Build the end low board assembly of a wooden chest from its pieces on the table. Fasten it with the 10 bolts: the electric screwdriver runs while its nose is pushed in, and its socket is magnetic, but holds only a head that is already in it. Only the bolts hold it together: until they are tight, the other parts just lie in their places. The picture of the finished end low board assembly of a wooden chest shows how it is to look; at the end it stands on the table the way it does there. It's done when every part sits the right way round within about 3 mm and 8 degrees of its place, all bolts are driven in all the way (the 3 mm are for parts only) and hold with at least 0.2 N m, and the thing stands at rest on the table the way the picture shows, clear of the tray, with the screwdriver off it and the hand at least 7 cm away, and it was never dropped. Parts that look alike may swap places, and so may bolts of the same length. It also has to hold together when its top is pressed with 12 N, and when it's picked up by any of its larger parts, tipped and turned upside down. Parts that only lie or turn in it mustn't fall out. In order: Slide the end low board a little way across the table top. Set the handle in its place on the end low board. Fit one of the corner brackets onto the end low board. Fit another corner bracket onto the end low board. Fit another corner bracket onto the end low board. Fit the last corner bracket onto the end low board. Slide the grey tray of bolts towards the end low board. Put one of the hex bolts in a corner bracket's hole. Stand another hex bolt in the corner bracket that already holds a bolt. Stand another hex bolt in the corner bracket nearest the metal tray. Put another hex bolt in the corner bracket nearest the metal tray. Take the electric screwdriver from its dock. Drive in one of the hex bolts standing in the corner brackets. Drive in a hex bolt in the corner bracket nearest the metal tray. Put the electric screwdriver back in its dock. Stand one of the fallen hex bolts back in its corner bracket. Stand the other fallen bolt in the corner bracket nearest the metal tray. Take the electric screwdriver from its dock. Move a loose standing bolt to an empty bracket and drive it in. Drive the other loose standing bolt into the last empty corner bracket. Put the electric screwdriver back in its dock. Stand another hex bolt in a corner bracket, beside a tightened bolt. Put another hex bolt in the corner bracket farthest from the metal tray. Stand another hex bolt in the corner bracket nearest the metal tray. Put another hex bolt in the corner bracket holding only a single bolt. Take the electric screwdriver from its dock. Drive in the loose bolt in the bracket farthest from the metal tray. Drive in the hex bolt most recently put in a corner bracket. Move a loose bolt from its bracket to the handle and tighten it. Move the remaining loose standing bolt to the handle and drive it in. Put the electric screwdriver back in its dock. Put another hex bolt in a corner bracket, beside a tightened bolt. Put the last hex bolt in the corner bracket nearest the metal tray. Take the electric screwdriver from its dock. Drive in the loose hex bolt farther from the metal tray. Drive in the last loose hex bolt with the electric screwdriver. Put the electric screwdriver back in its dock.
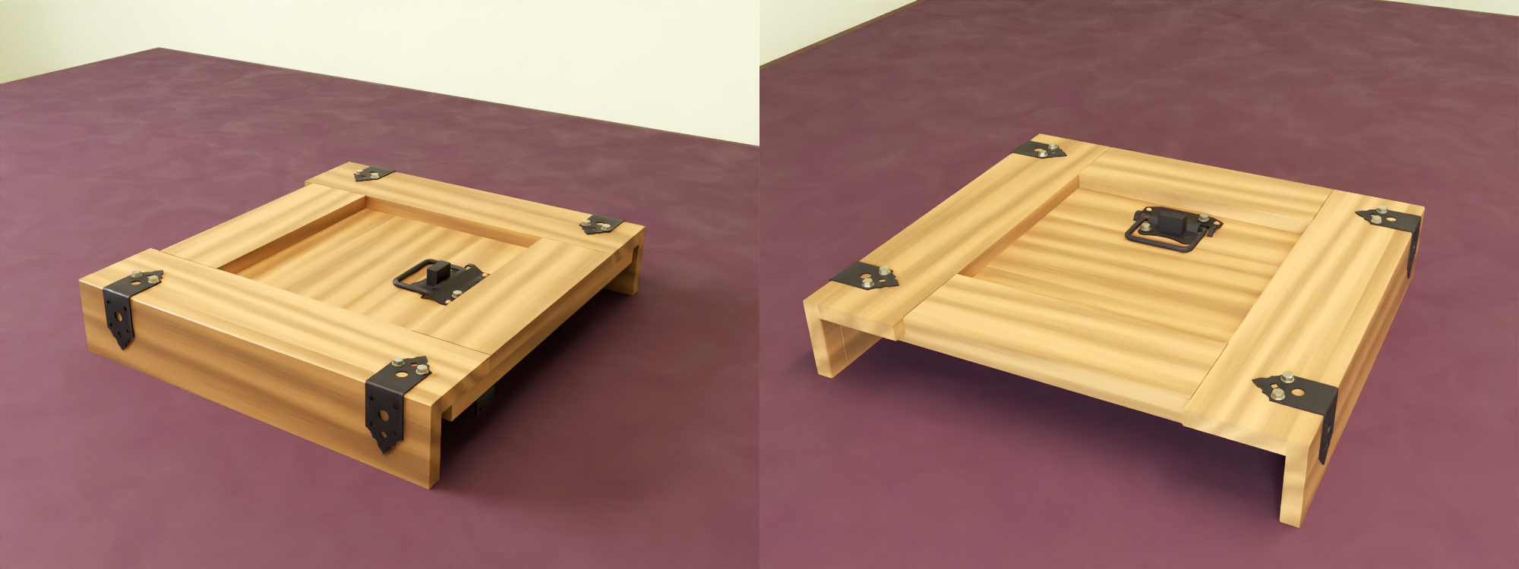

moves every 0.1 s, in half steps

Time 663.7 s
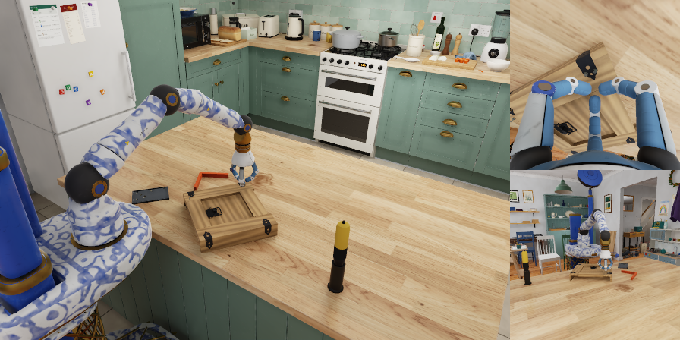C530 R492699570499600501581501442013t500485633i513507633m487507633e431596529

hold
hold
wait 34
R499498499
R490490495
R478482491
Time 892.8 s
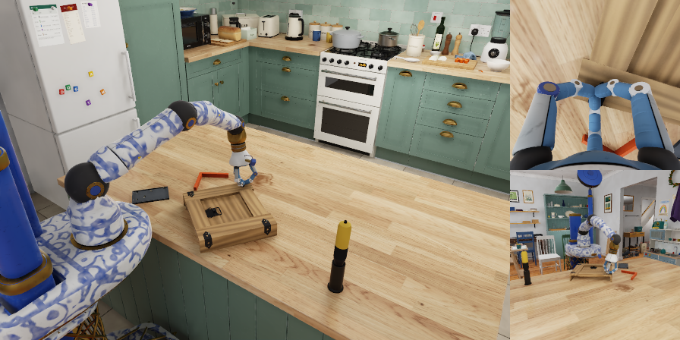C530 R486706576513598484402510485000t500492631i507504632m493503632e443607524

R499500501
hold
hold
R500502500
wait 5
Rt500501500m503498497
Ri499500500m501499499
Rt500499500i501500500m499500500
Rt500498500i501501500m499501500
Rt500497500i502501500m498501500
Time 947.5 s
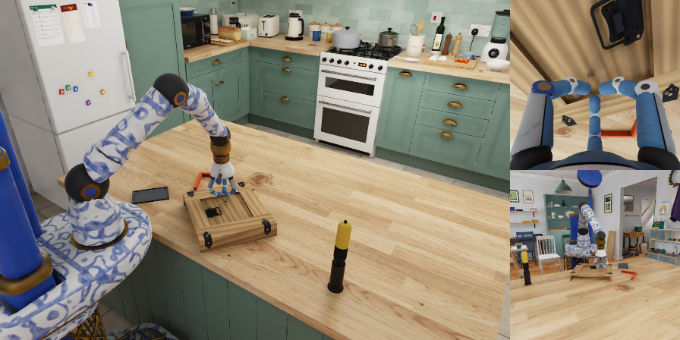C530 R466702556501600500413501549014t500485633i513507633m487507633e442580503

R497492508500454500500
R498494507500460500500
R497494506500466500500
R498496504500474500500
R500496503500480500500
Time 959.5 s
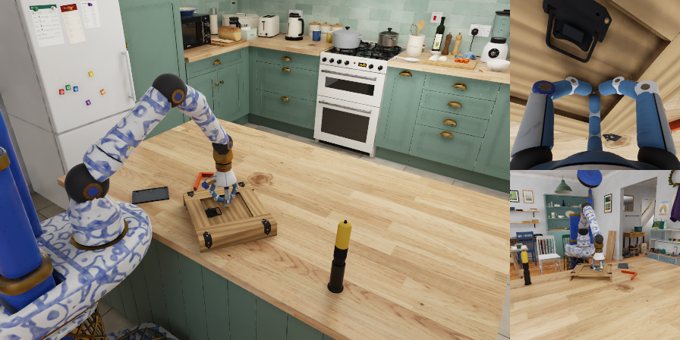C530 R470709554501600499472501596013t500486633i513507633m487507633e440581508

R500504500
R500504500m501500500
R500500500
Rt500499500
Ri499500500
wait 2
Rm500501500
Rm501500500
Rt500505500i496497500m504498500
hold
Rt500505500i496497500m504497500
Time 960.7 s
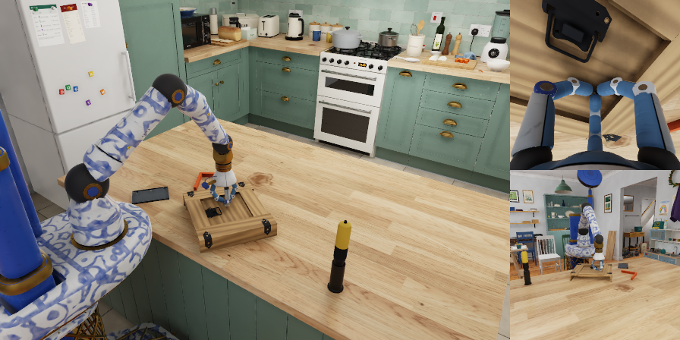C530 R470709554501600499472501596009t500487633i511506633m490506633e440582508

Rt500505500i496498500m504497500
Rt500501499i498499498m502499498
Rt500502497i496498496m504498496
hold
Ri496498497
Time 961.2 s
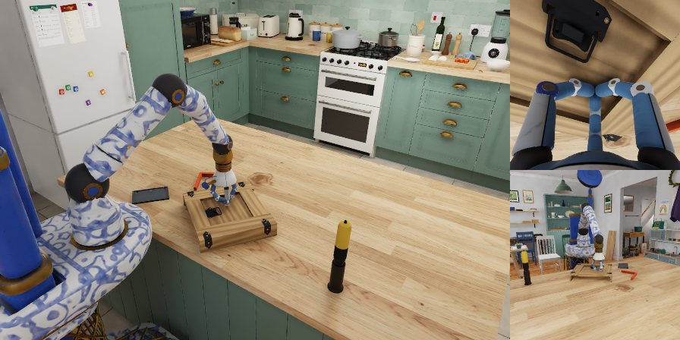C530 R470709554501600499472501596003t500490632i508505632m492505632e440582508

Rt500502499
R500494500
R500486500m503497498
R499482499500496500500
R497482497500492500500
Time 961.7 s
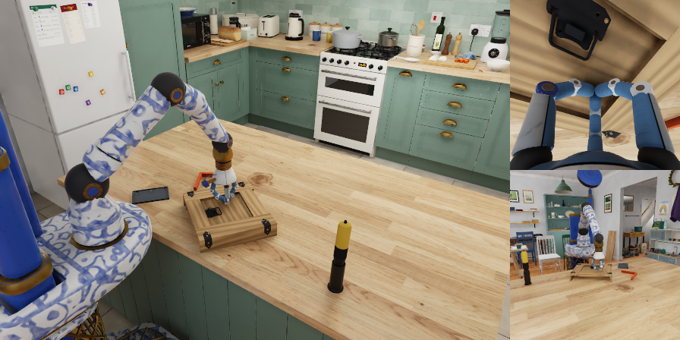C530 R470707554501600499471501596003t500490632i508505632m492505632e439580507

R497490497500490500500
R499500499500490500500
R499510501500492500500
R499516501
R500516500
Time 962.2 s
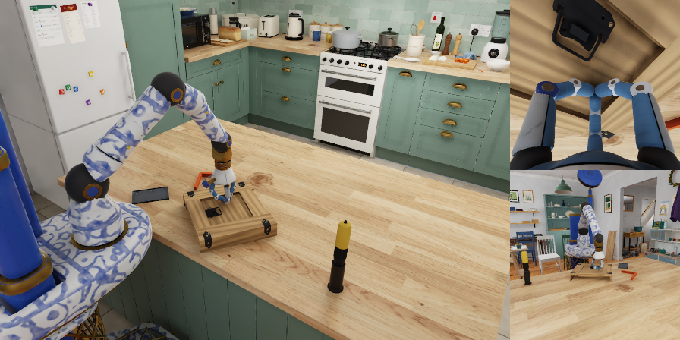C530 R469707554501600500464501593003t500490632i508505632m492505632e440580507

R501512499
R499506499i497499498
hold
Rm503497497
hold
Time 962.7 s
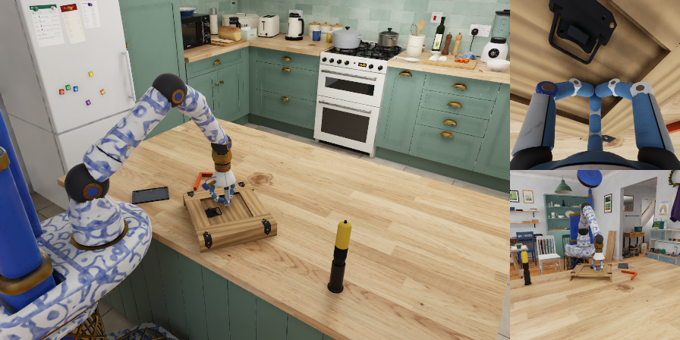C530 R469709554501600500464501593003t500490632i508505632m492505632e440581507

Ri498498498
hold
Rt500501500i499499499m502498499
Rt500501500i499500500m501500500
Rt500499500i501501500m499500500
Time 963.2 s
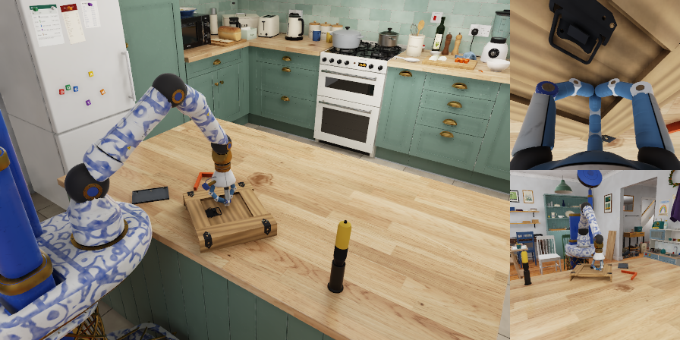C530 R469709554501600500464501593004t500490632i508505632m492505632e440581507

Rt500498500m498501500
Rt500497500i502502500
Rt500497500i503502500m497501500
Ri503502500
Ri503501500m498501500
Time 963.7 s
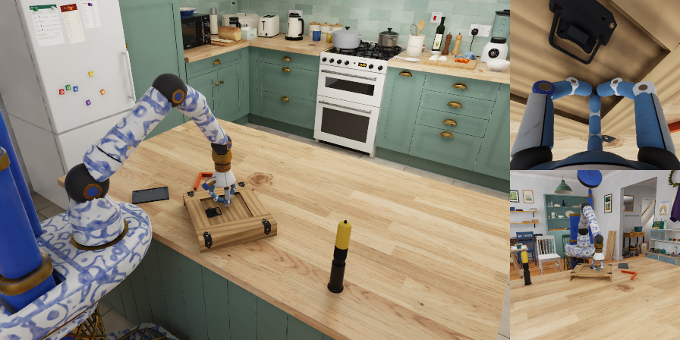C530 R469709554501600500464501593010t500486632i511507632m489506632e440581507

Rt500499500
Rm499501500
R500498500
R500490500
R500484500i501500501
R500482503500498500500
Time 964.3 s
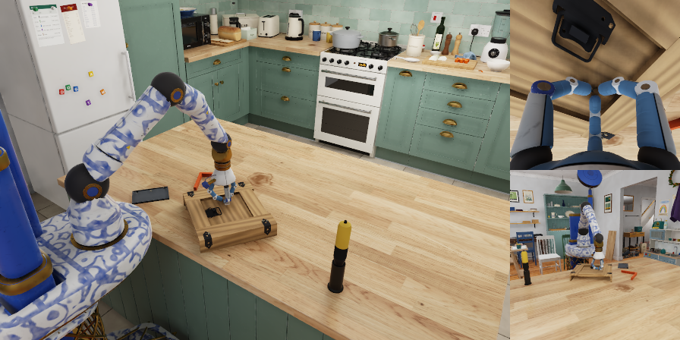C530 R469707554501600500464501593013t500485632i513507632m487508632e440580507

R498484504500492500500
R498490504500482500500
R498494504499472501500
R498494504499464501500
R498492507500456500500
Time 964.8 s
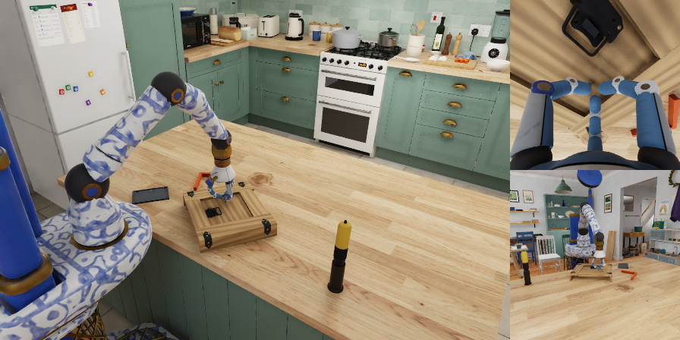C530 R468704554501600499443501582014t500485632i513507633m487508632e440580505

R498490507500450500500
R497492508500446500500
R495492510500446500500
R495492510500448500500
R498492510500452500500
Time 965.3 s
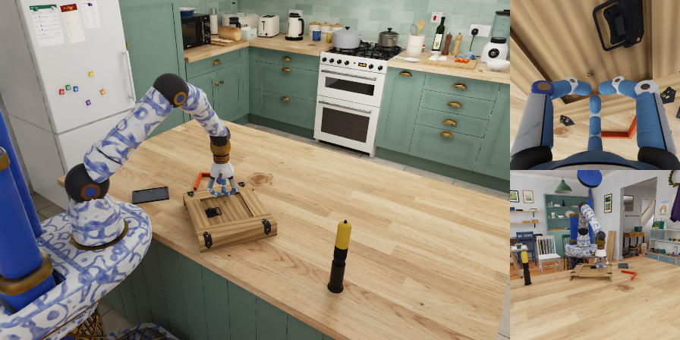C530 R466702555501600499413501550014t500485632i513507633m487508632e442580502

R500494508501456501500
R497494506501462501500
R497494503500470500500
R497496503500476500500
R500498503500484500500
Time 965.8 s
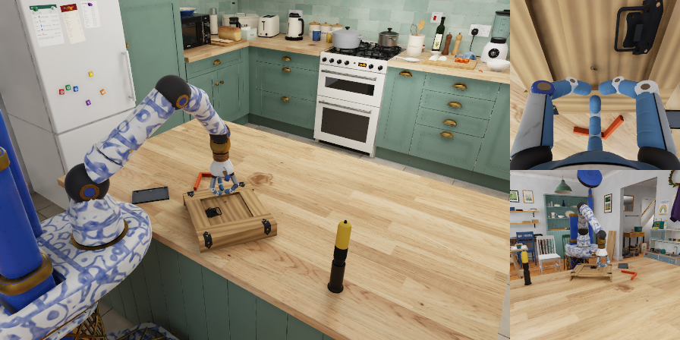C530 R465701555501600500401501517014t500485632i513507633m487508632e444581500

hold
R500498500500498500500
hold
hold
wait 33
R499500499500496500500
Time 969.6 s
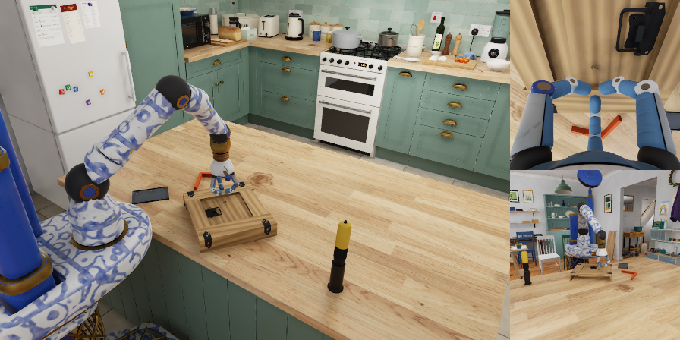C530 R465701555501600500401501515014t500485632i513507633m487508632e444581500

R499500499500490500500
R497500497500482500500
R496500496500474500500
R496500496500470500500
R497498497500472500500
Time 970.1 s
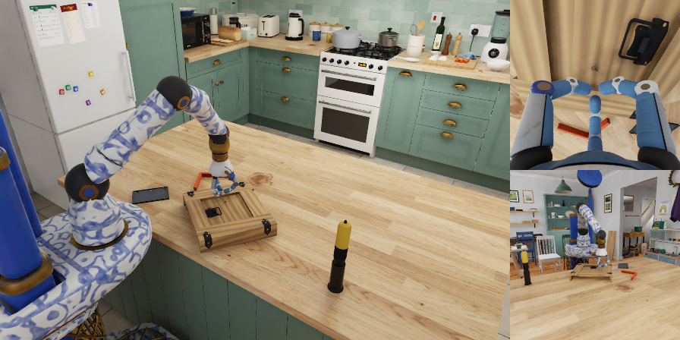C530 R465701554501600500400501494014t500485632i513507633m487508632e445581499

R497498497500476500500
R499498496501480499500
R500498497500486500500
hold
hold
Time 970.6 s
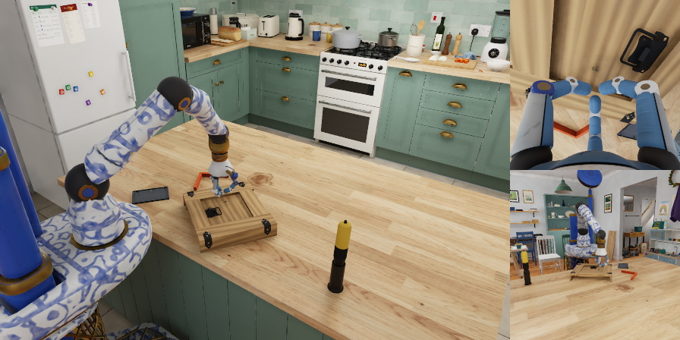C530 R465700553501600500402501481014t500485632i513507633m487508632e446581497

hold
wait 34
R500502500500506500500
R501502499500516500500
R503502497500528500500
R503504497500538500500
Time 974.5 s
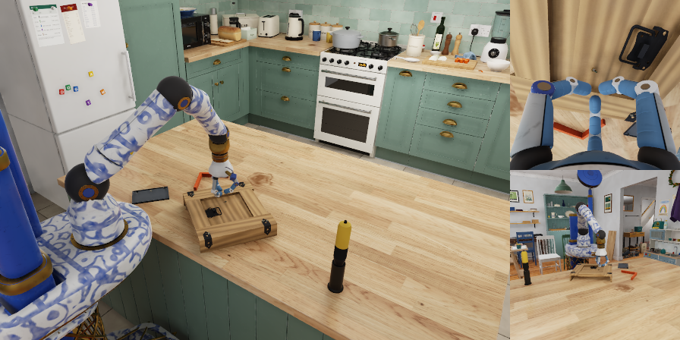C530 R465701553501600500400501493014t500485632i513507633m487508632e445581498

R502506496501548499500
R503506494501554499500
R505506493500556500500
R505506493500560500500
R503506494500560500500
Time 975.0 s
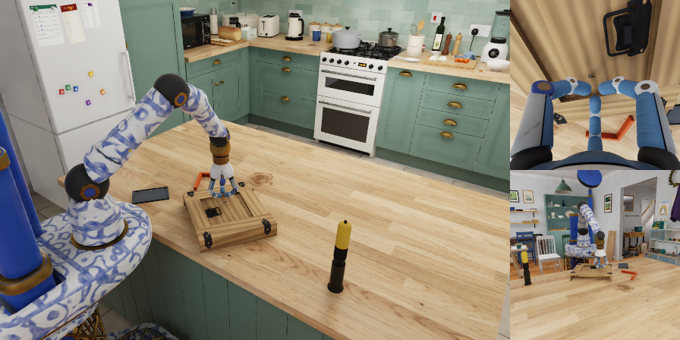C530 R466702553501600500407501536014t500485632i513507633m487508632e443579501

R505506493500558500500i499500500
R506506495500558500500
R506506495500558500500
R503506494500554500500
R503506494500550500500
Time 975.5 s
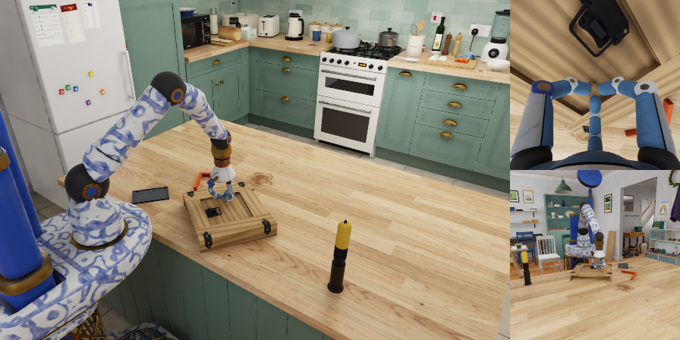C530 R468704554501600500443501582013t500485632i512507633m487508632e440579504

R504504496500542500500
R503504497500534500500
R500504497500524500500
R500506497500516500500
R501510499500508500500
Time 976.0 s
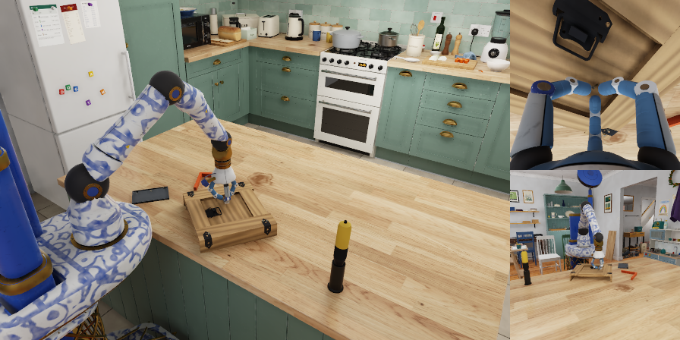C530 R470706553501600500469501595013t500485632i512507633m487508632e439579506

R500514500
R500510500500500500500
R500504500
hold
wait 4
R500502500
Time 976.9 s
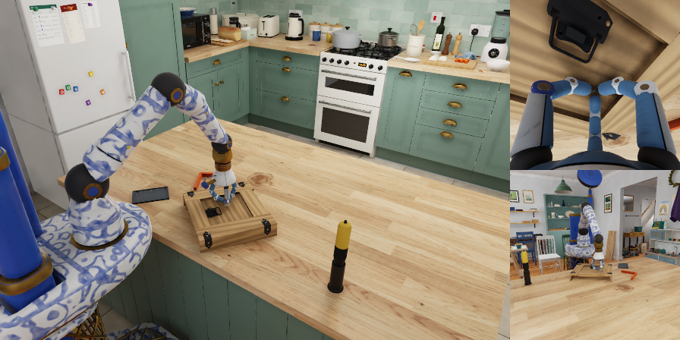C530 R470708553501600500470501596013t500485632i512507633m487508632e439581507

R500504500
R500504500
R499504499
R499504499
R500504500
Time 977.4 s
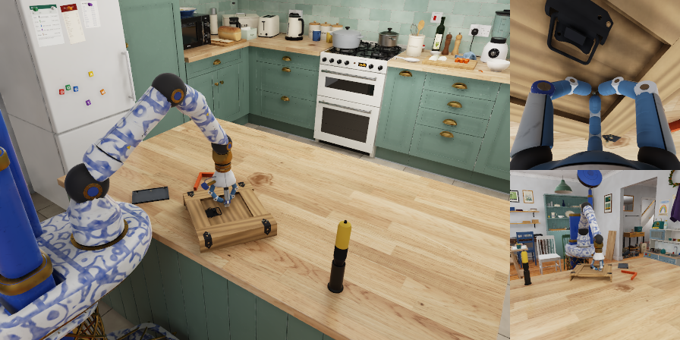C530 R470709553501600500470501596013t500485632i512507632m487508632e440581508

R500504500i501500500
R500500500
Rt500500501m500500501
hold
Ri501501501
R500500500
hold
Rt500501500i499500500
Rt500505500i496498500m504497500
hold
Rt500505500i496497500m504497500
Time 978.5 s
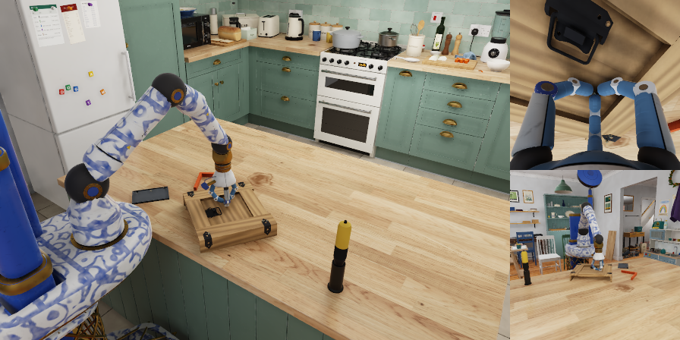C530 R470709553501600500470501596007t500489633i510506633m490506633e440581508

Rt500505500i496497500m505498500
Rt500501499i498499499m502499499
Rt500502497i496498496m504498496
Ri496498496m504497496
Rt500503498i495498497m504497497
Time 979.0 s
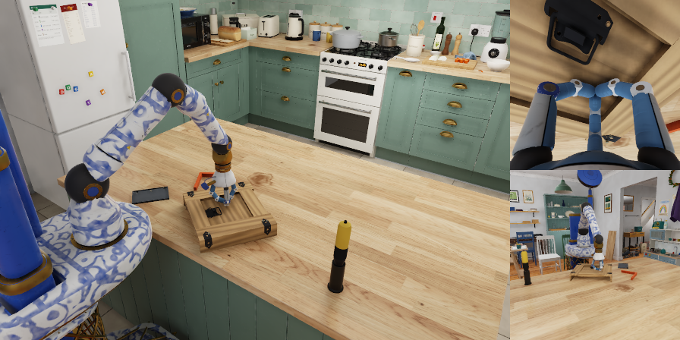C530 R470709553501600500470501596001t500492631i508504631m493504632e440581508

R500498500i496498498
R500490500t500503500
R499482499
R497480500500496500500
R497484503500492500500
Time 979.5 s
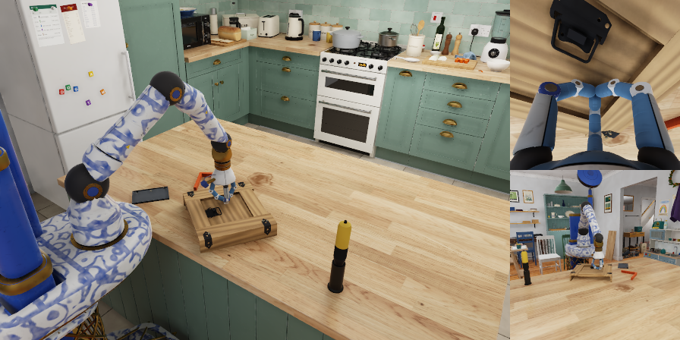C530 R469706553501600500469501595001t500492632i507505632m493504632e439579506

R500494503500490500500
R500506500500492500500t500502498
R500514500
R499516501
R500512500
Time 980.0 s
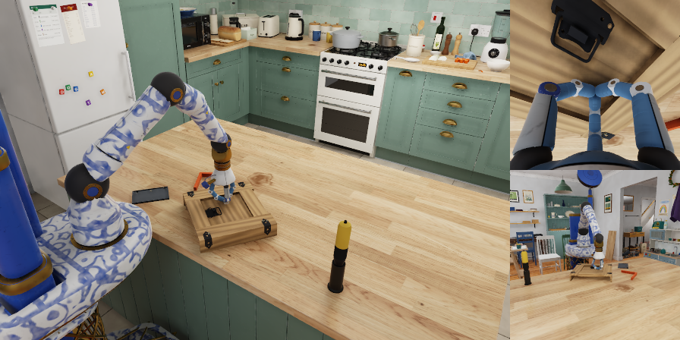C530 R469708554501600500464501593001t500492632i508505632m493504632e439580507

R499508499
R499504499
hold
Rm503498498
hold
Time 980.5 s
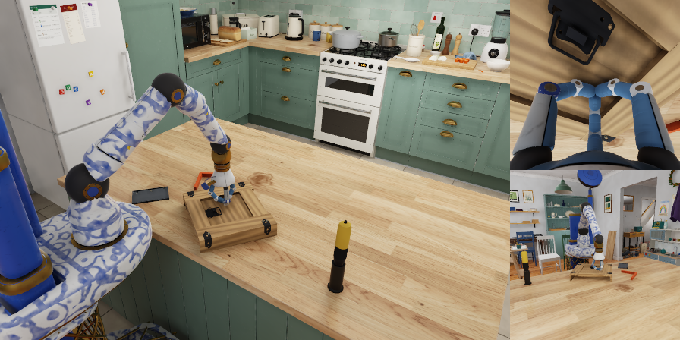C530 R469709554501600500464501593001t500492632i508504632m493504632e440581507

hold
hold
Rt500501499i499499499m501499499
Rt500499500i501500500m499500500
Ri501501500m499501500
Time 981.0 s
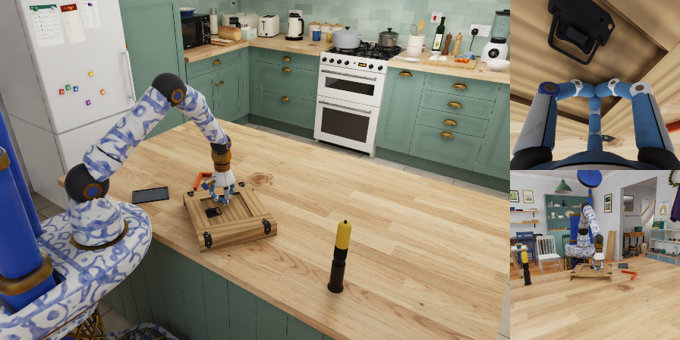C530 R469709554501600500464501593001t500492632i508504632m493504632e440581507

Rt500498500i502501500m498501500
Rt500497500i502502500m498502500
Rt500495500i504502500m496502500
hold
Rt500497500m497502500
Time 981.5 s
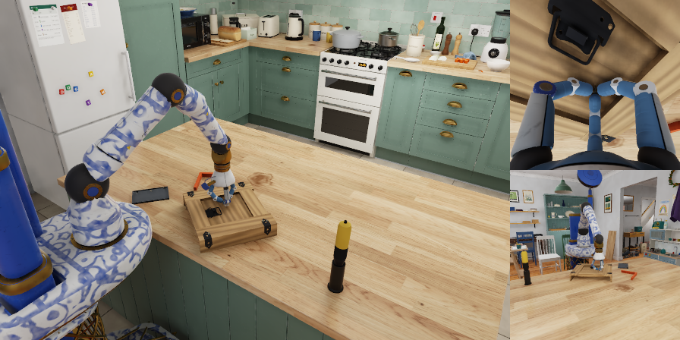C530 R469709554501600500464501593009t500487632i511506632m490506632e440581507

Rm498501501
Rm499501501
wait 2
R500494500
R500486500
R501484501500498500500
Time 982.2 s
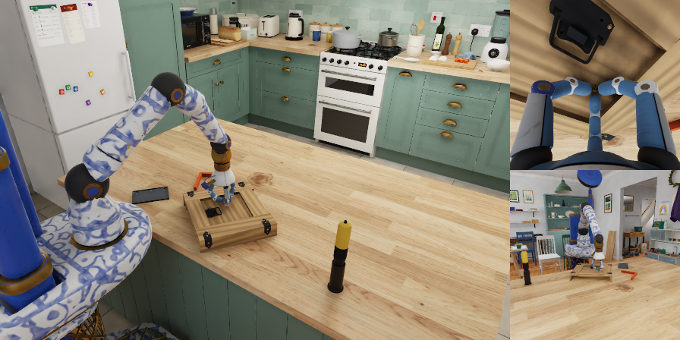C530 R469708554501600500464501593013t500485632i513507632m487507633e439580507

R500484503500494500500
R500488503500486500500
R500492503500478500500
R498494504500468500500
R498494507500460500500
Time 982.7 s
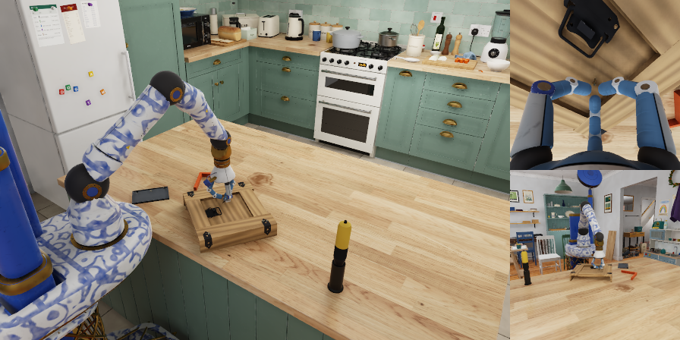C530 R469705554501600500453501588013t500485632i513507632m487507633e439579505

R497492508500454500500
R498492507500448500500
R497490508500446500500
R497490508500446500500
R497490508500448500500
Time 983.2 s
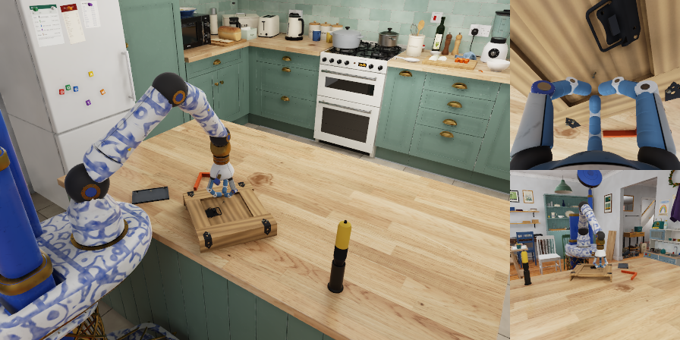C530 R466702555501600500416501554013t500485632i513507632m487507633e442579502

R497492508500454500500
R497494508500460500500
R497494508500466500500
R498496504500474500500
R499498501500480500500
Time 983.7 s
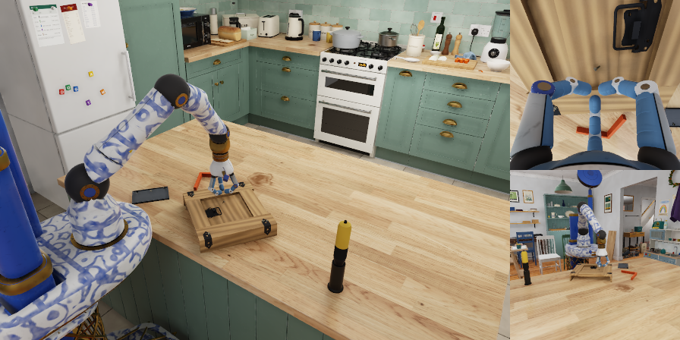C530 R465701556501600500402501521013t500485632i513507632m487507633e443580501

R499498501500488500500
hold
hold
hold
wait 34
R501500499500506500500
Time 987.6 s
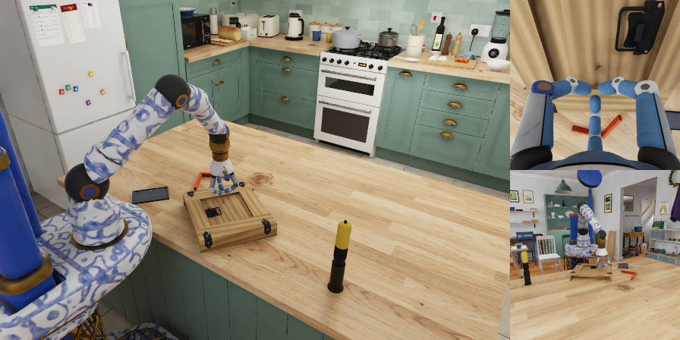C530 R465701556501600500401501516013t500485632i513507632m487507633e444580500

R501500499500516500500
R504500499500526500500
R504498499500534500500
R507498499500544500500
R509500497500550500500
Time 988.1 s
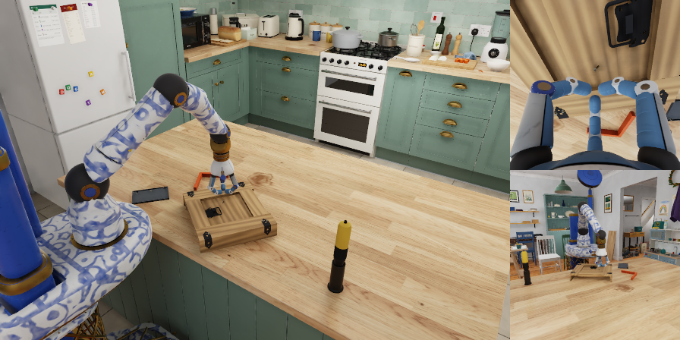C530 R466701556501600500407501537013t500485632i513507632m487507633e442580502

R510500496500556500500
R511500498500560500500
R510500499500560500500
R510500499500558500500
R509498497500552500500
